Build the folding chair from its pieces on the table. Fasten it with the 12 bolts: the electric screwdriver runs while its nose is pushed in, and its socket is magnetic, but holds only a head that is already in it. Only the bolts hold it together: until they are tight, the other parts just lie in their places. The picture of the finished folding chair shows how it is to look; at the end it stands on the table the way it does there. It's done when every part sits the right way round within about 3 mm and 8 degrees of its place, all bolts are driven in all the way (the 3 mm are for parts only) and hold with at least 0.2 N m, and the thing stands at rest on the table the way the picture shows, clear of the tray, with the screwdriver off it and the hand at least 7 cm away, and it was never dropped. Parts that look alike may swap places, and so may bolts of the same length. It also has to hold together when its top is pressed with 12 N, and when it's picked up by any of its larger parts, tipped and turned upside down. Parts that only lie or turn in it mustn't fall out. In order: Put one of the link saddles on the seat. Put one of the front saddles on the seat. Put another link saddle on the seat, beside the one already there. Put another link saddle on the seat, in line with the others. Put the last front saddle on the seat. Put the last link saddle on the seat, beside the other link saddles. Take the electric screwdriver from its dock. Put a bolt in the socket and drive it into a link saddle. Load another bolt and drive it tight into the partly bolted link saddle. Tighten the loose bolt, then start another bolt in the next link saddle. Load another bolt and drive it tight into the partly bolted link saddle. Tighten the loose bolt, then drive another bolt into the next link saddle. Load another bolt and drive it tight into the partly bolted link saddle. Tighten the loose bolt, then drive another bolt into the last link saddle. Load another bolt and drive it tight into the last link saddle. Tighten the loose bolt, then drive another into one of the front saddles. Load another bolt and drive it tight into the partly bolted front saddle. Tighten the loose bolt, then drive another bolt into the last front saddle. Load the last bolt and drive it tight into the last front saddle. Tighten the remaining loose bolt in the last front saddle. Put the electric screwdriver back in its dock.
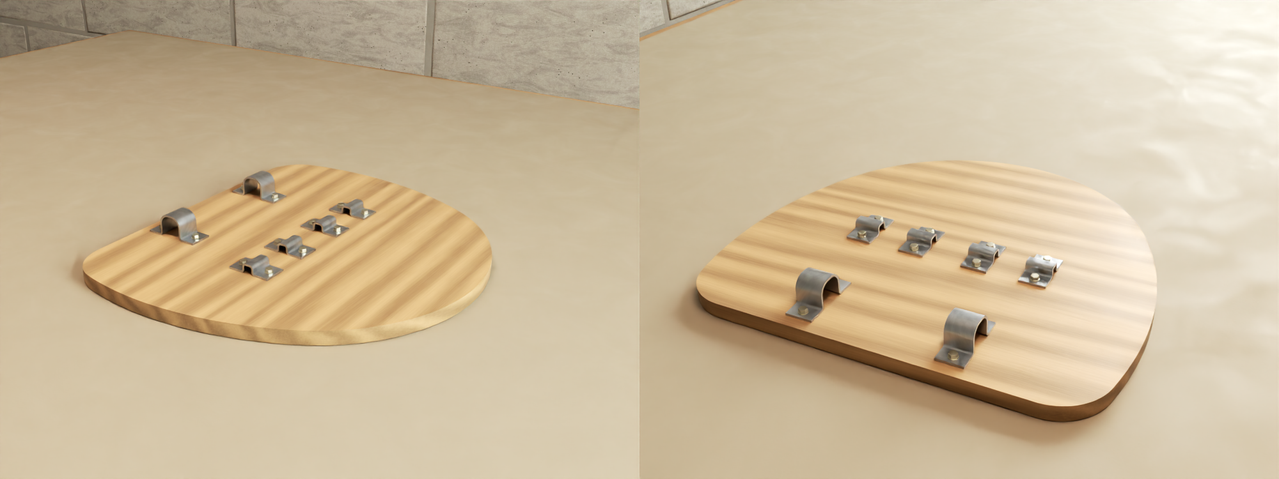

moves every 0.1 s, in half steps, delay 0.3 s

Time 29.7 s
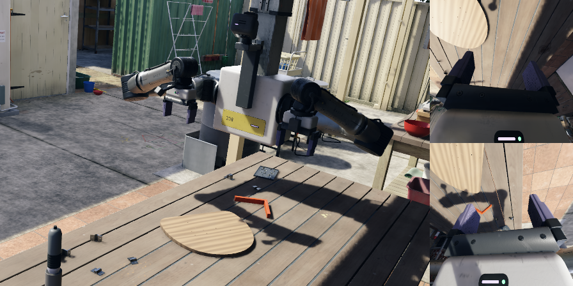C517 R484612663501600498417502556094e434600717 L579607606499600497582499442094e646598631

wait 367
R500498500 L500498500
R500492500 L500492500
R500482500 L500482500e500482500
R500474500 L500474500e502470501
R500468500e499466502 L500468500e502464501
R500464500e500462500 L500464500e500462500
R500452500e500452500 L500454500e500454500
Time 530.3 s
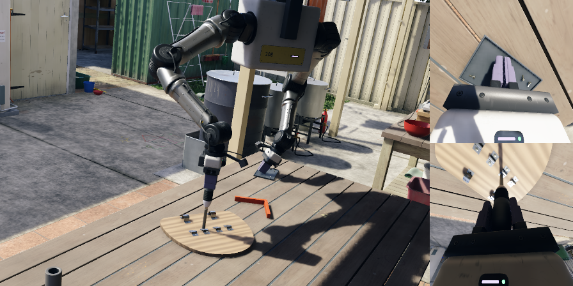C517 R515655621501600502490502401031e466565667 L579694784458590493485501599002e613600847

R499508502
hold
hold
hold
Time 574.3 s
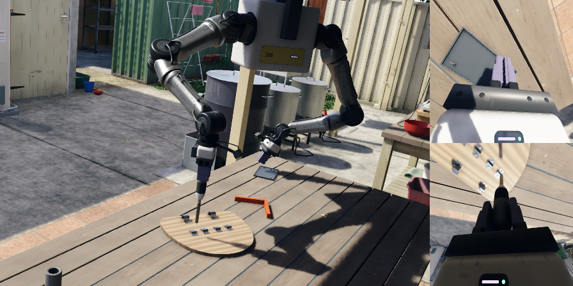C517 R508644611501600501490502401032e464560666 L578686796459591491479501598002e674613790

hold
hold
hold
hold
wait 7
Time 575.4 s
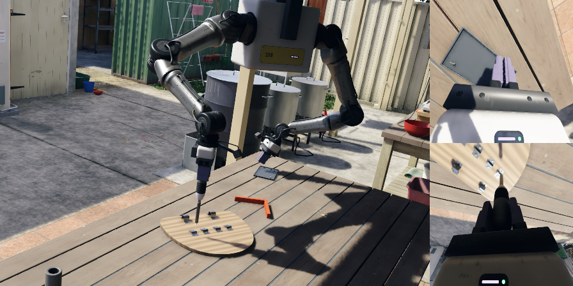C517 R508644611501600501490502401032e464560666 L578686796459591491479501598002e674613790

hold
hold
hold
hold
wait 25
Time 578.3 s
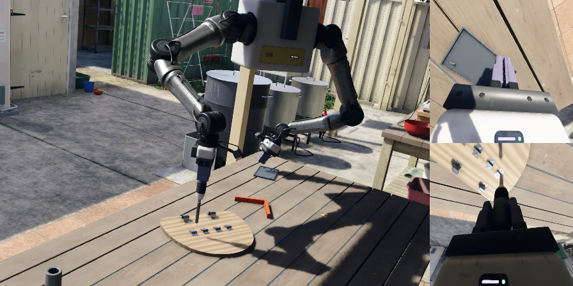C517 R508644611501600501490502401032e464560666 L578686796459591491479501598002e674613790

hold
hold
hold
hold
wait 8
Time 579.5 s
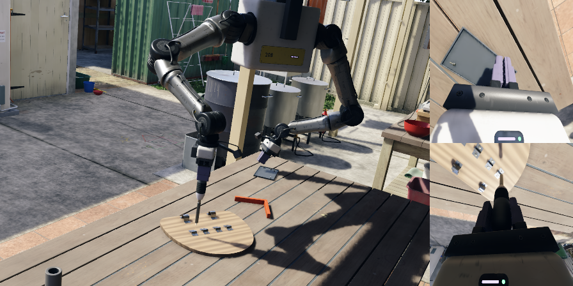C517 R508644611501600501490502401032e464560666 L578686796459591491479501598002e674613790

hold
hold
hold
hold
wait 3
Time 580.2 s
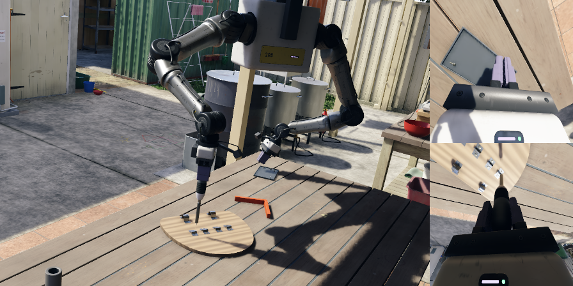C517 R508644611501600501490502401032e464560666 L578686796459591491479501598002e674613790

hold
hold
hold
hold
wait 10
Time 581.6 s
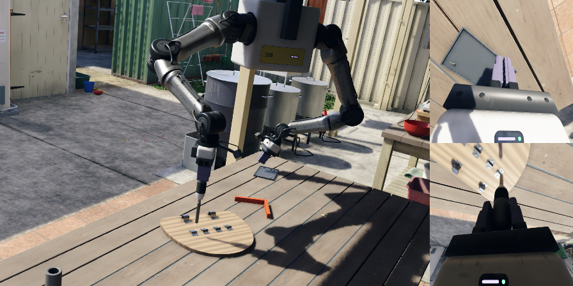C517 R508644611501600501490502401032e464560666 L578686796459591491479501598002e674613790

hold
hold
hold
hold
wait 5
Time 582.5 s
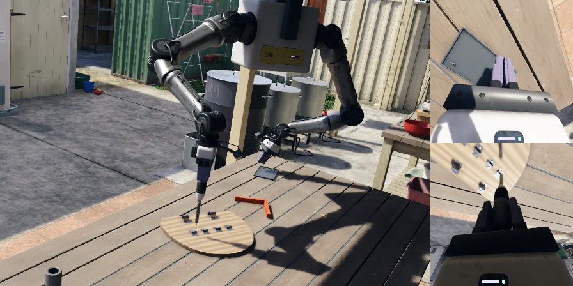C517 R508644611501600501490502401032e464560666 L578686796459591491479501598002e674613790

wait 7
R500500500
R500504500
R501510498
R501518498
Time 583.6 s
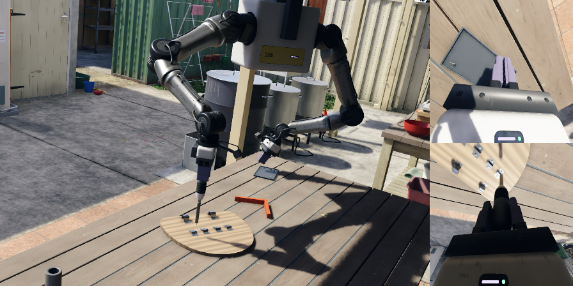C517 R508644611501600501490501401032e464560666 L578686796459591491479501598002e674613790

R501522498
R500522500
R500520500
R500512500
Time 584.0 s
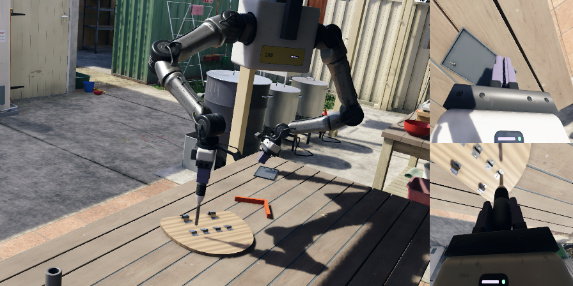C517 R509648611501600502490502401032e465562666 L578686796459591491479501598002e674613790

R500506497
R500502497
R500502500
R502502501
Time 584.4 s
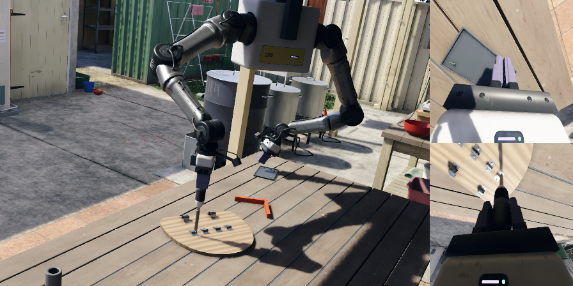C517 R509651611500600502490502401032e467564666 L578686796459591491479500598002e674613790

R500502500
hold
R498500499
hold
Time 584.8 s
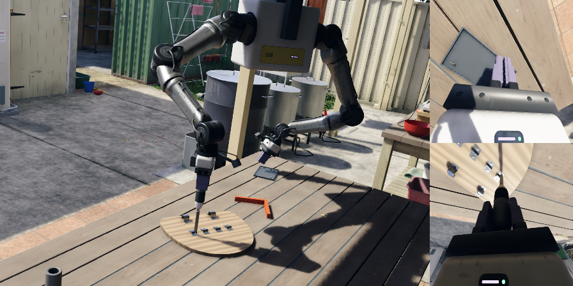C517 R509652611501600501490501400032e467564666 L578686796459591491479500598002e674613790

R500500500
R500500500
R500502500
hold
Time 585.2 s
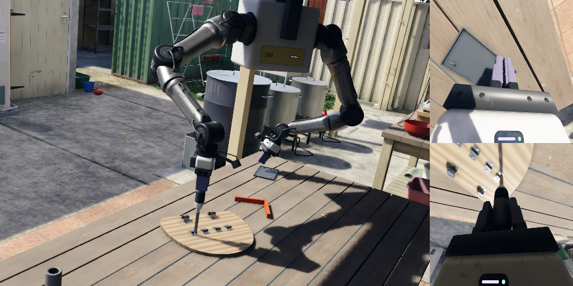C517 R508653611501600501490502400032e467564666 L578686796459591491479501598002e674613790

R499500502
hold
hold
hold
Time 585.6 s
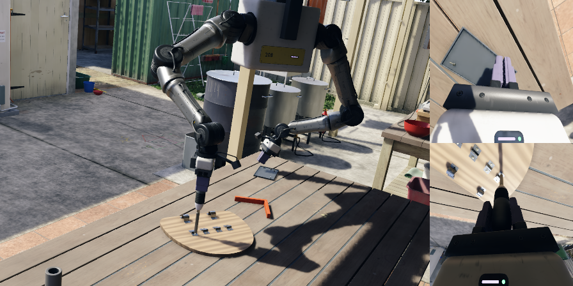C517 R509653611501600501490501400032e467565666 L578686796459591491479501598002e674613790

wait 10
R500502497
R500504497
R500506500
R500506500
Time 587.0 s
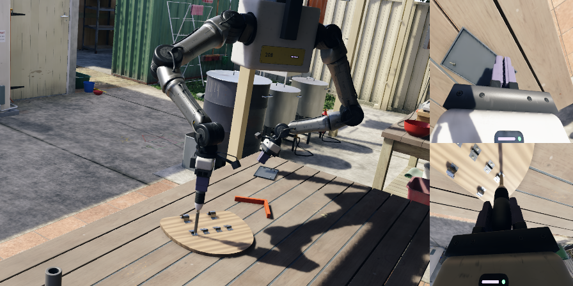C517 R508653611501600501490501401032e467565666 L578686796459591491479501598002e674613790

R500506500
R499508502
hold
R499506502
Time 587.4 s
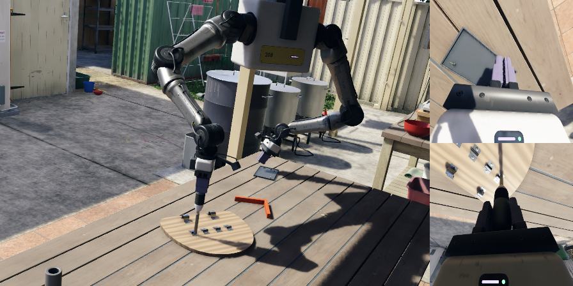C517 R508654610501600502490502401032e468565666 L578686796459591490479501598002e674613790

R500506500
hold
hold
hold
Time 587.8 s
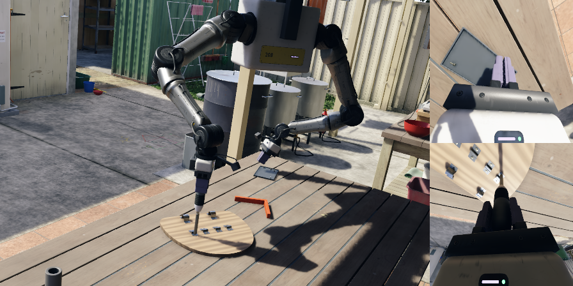C517 R508655610501600502490502401032e468566666 L578687796459591490479501598002e674613790

hold
hold
hold
hold
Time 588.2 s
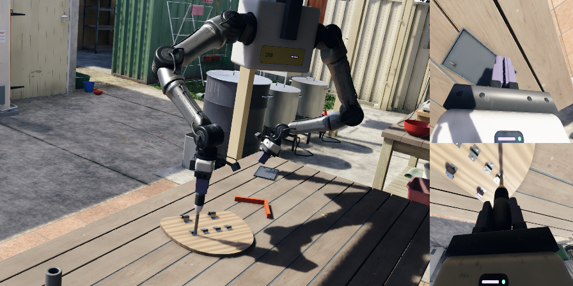C517 R508655610501600502490502401032e468566666 L578686796459591490479501598002e674613790

hold
R499496502
R499466502
R500442500
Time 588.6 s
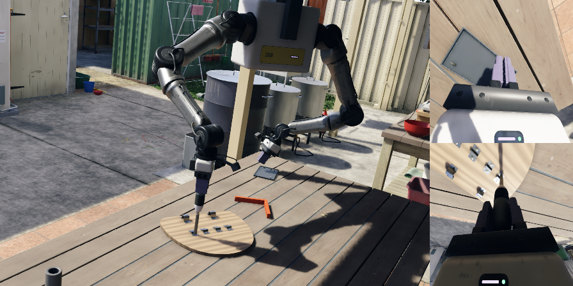C517 R508655610501600502490502401032e468566666 L578686796459591490479501598002e674613790

R500442497
R500464500
R500486503
hold
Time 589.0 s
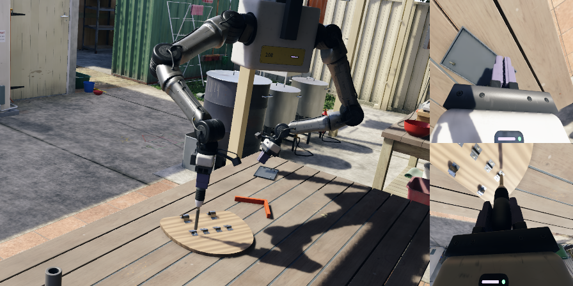C517 R508647611500600501490501400032e464561667 L578686796459591491479501598002e674613790

hold
hold
hold
hold
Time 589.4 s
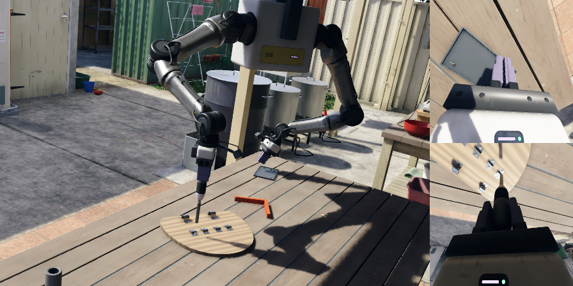C517 R508644611501600501490502401032e464561667 L578686796459591491479501598002e674613790

hold
hold
hold
hold
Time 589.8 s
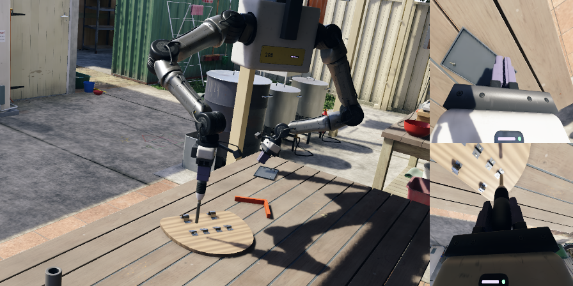C517 R508645611501600501490502401032e464561667 L578686796459591491479501598002e674613790

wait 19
R505496504 L502498494502496501500
R516494512 L505494481508490503500
R532490524500498500500 L509490462515480507500
R551486542e502494497 L515486438524468508500
R566484555500498500500 L521486420533458510500
R576480566500498500500 L523486407539452512500
R582478570500496500500 L527488399541448512500
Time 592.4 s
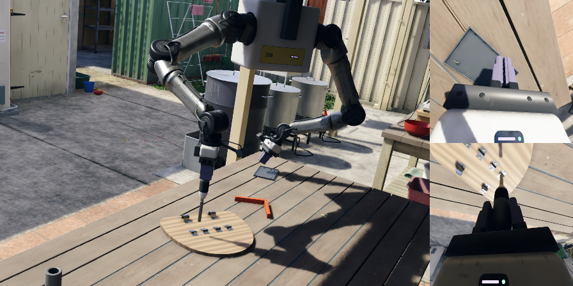C517 R513643615500600501491501400032e464560667 L579685790457590493468492594002e677611786

R584478572501496498500 L525490398543448510500
R582480570501496498500 L523490397544448508500e519480442
R581480569e535512481 L522488396547448508500
R582480570500496500500 L523486397548448506500
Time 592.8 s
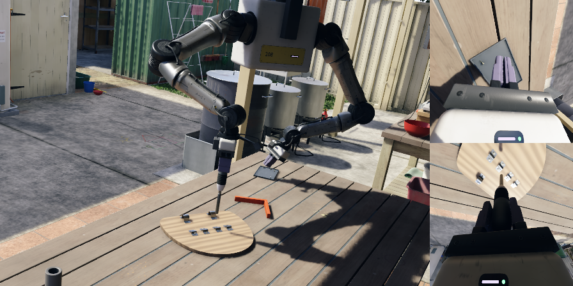C517 R530639629500600501493501400032e466561665 L585682769451587502439464571002e683606775

R583480569 L527486395548448504500
R581482569 L528486398548450504500
R579482571503496500500 L527486399549450502500e503474437
R580480574 L525486398552452502500
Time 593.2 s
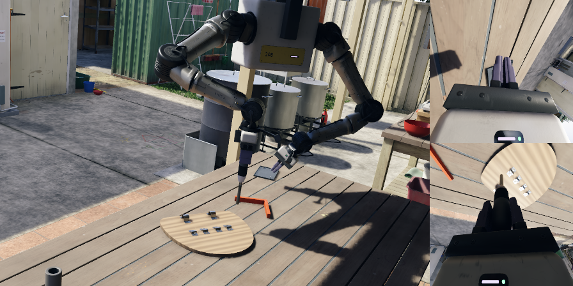C517 R547635644500600501495501400032e474565661 L590680746444582510422443527002e685601760

R580480574500496500500e573524480 L525486398553452500500
R581480572 L527486399552454497500
R583480569500496500500 L528488401554454496500
R583480569 L528486401554456496500
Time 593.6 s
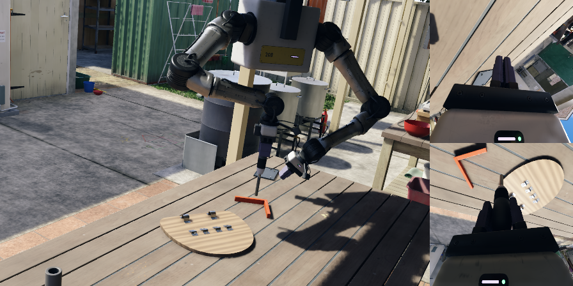C517 R564631659500600502497502400032e488571657 L597678724438576518422442476002e685596748

R582480570501496498500 L529484399553456493500
R581480572 L527484402552458492500
R581478572500496500500e603516503 L522488411549462492500e459492446
R578478570 L518492428540470493500
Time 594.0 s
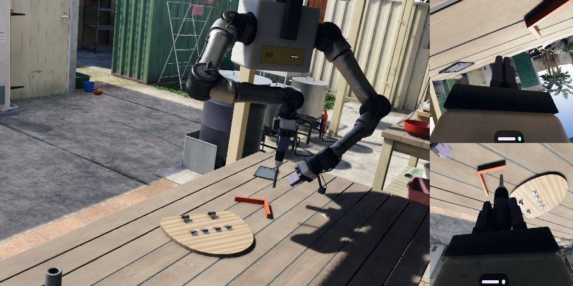C517 R582628674500600501500501400032e507577655 L604676702433569525436463432002e680595739

R572480560500498500500 L515494448528480493500
R560484551501498498500 L507498470515488497500
R540488536 L504500488
R523492520500498500500 L500500497503498500500
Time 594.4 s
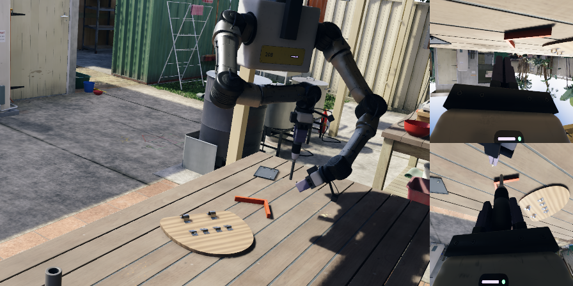C517 R599623689500600501502501400032e529580657 L609674685429564530455493411002e672594729

R508496509
L500500500500500500500
hold
hold
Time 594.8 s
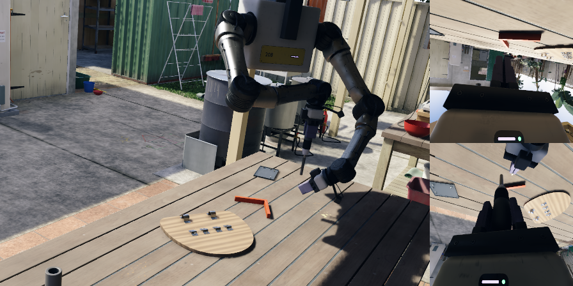C517 R607621695500600502503502400032e536581659 L609674683429563531459498409002e670594729

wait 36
R499500494
R499500489
R494502478
R490502470500498500500
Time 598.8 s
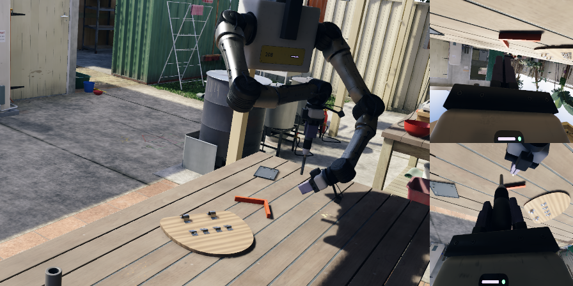C517 R607621695500600502503502400032e536581659 L610674683429563531459498409002e670594729

R488506463
R491510463
R493514472
R496514482
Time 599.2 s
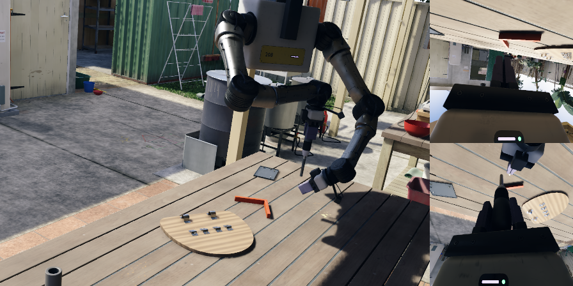C517 R605622690500600502504502400032e532580657 L610674683429563531459498409002e670594729

R499512492
R501508498 L500498500
hold
R500500500500498500500
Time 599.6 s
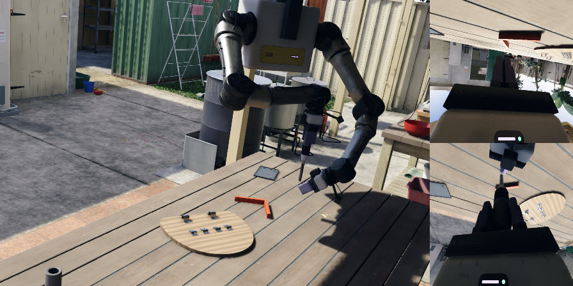C517 R604625685500600502504502400032e529580657 L609674683429563531459498409002e670594729

hold
hold
R500498500
hold
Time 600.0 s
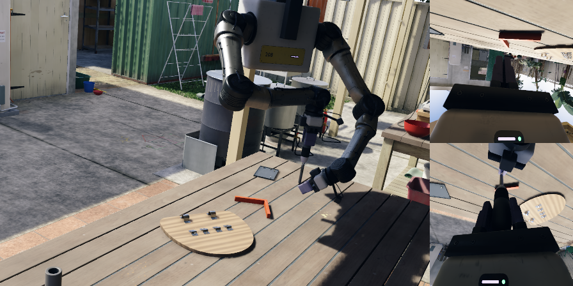C517 R604626685500600502505502400032e529580657 L609674683429563531459498409002e671594729

hold
R500500500
R499502502
R497502500
R498500499
R500500497
R501500498
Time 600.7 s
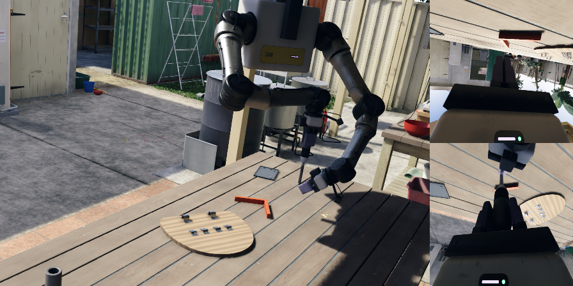C517 R604627685500600502505502400032e529580657 L609674683429563531459498409002e671594729

R503498500
R502498501
R500498500500498500500
R500500500500478500500
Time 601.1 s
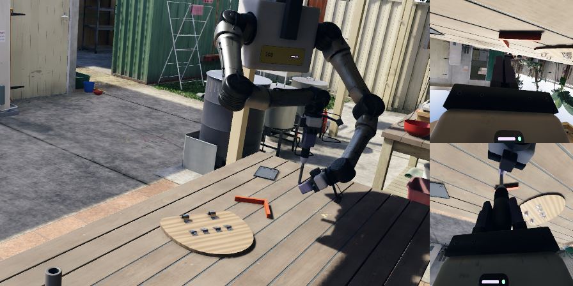C517 R604627685500600502505502400032e529580657 L609674683429563531459498409002e671594729

R500500500500460500500
R500500500500486500500
R498498499500530500500e498506503
R500498500500556500500
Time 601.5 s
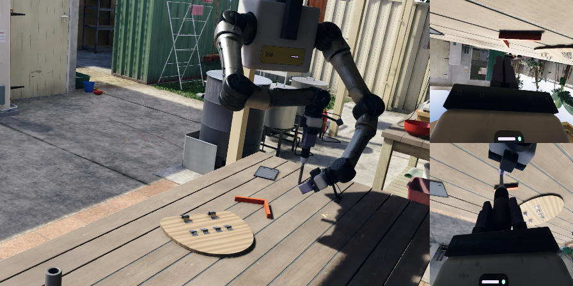C517 R604627685500600502516502401032e530579657 L609674683429563530459498409002e671594729

R500498500500556500500
R500500500500516500500
R500500500500472500500
R500498497500466500500
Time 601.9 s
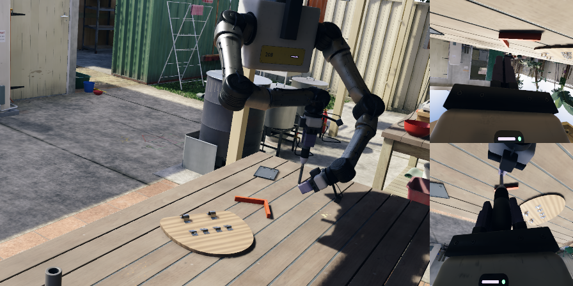C517 R604627685501600502494502400032e529582658 L609674683429563531459498409002e671594729

hold
R500498500
hold
hold
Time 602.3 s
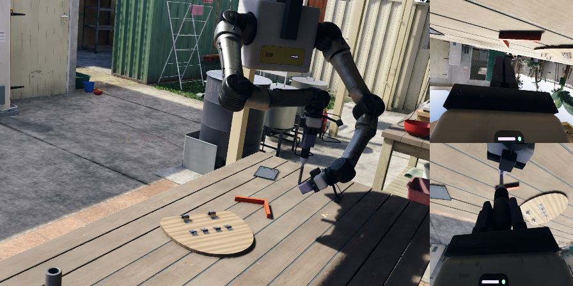C517 R604627685501600502505502400032e529580657 L609674683429563530459498409002e671594729

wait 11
L500502500500500500514
L500502500500500500510
hold
hold
hold
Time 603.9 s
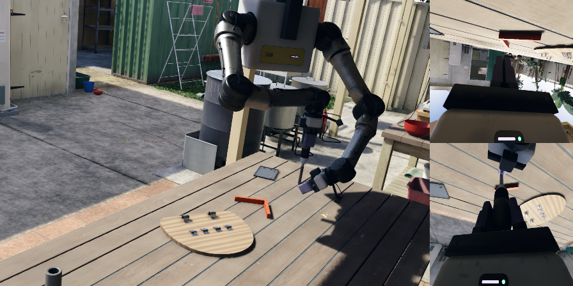C517 R604628685501600502505502400032e529580657 L609674683429563531459498409002e671594729

hold
L502500497
R500492500 L509500494
R495484496 L519500492
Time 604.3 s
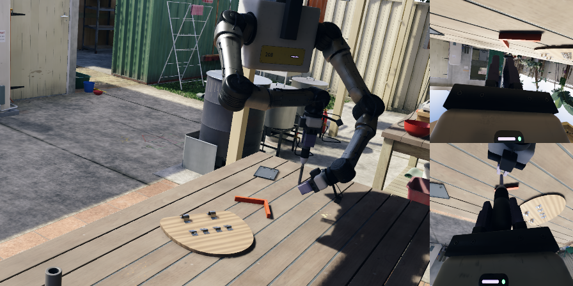C517 R604627685501600502505502400032e529580657 L609674683429563531459498409012e670594729

R485480486 L533502490
R468482476 L542504494498500499512
R446492461 L546506515495500496500e531490516
R429504448 L544508541493500492500
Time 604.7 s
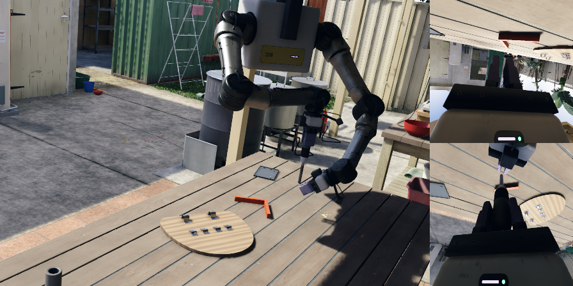C517 R603626685501600502505502400032e528579656 L612674682429563531459498409012e671594729

R417514441 L542508567491500488500
R411520439 L536510588488502486500
R409522438e403474501 L531510597487502485500e573476563
R410520436499500502500 L529508600487502485500
